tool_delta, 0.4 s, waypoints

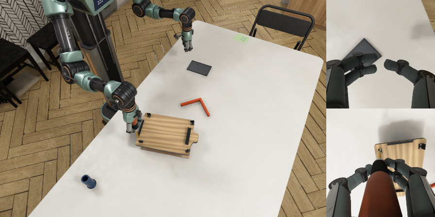R -171 846 476, 1 100 -1, 30 1 96, 18, tips 0 -22 145, 12 15 146, -12 13 146. L 100 953 1103, 0 100 1, -31 -1 95, 11, tips 0 14 130, 12 -14 131, -12 -14 131. Base. Camera 1088, -4 83 56, 100 5 0

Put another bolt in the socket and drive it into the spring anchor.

R500501477500500500485t500531485i500475487m500474486 L500500500500500500499i500500500m500501500 B500500500
